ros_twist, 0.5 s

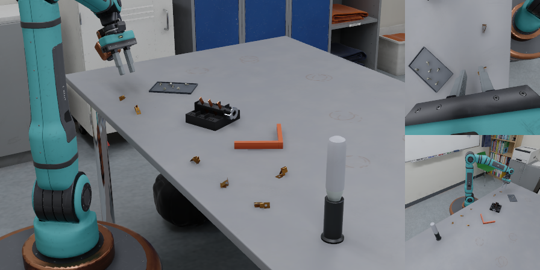R 533 97 96, -15 -39 -91, -94 34 1, 28. Base. Camera -1161 -1178 764, 79 47 -40, 49 -87 -3

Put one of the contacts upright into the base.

twist: {linear: {x: -0.025, y: 0.016, z: -0.075}, angular: {x: -0.08, y: 0.02, z: 0.27}}
gripper: {position: 0.028}
cmd_vel: {linear: {x: 0.000, y: 0.000}, angular: {z: 0.000}}
